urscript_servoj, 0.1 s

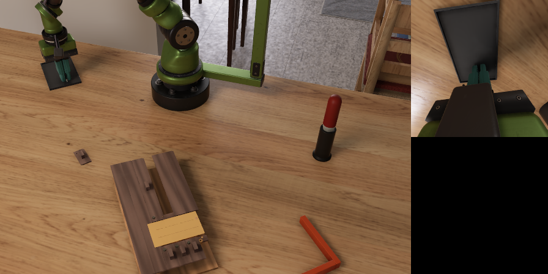R joints 48 34 -42 119 24 46 8, 43 -356 17, 0 0 -100, -72 69 0, 6. Camera 1050 395 856, -70 -21 -68, -29 96 1
servoj([0.8337, 0.5998, -0.7304, 2.0853, 0.4200, 0.8048, 0.1430])
rq_move(238)

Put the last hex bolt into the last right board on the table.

servoj([0.8392, 0.6034, -0.7258, 2.0867, 0.4279, 0.7981, 0.1395])
rq_move(255)
